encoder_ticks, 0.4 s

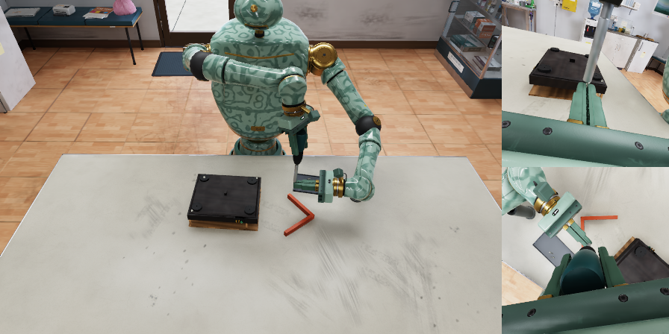R joints 124 -9 -98 62 137 -92 47, 538 134 286, 17 19 -97, 77 -64 1, 37. L joints 57 38 -51 67 -66 95 -125, 537 140 123, -16 -98 -9, -99 16 0, 1. Torso joints 244. Base. Camera 1397 13 991, -73 -3 -68, -3 100 0
3463,1948,930,2756,3604,1006,2586,37,2702,2480,1463,2812,1293,3129,631,1,244,0,0,2048

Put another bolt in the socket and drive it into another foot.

3457,1950,928,2761,3600,1012,2585,27,2687,2463,1475,2783,1319,3158,594,0,244,0,0,2048
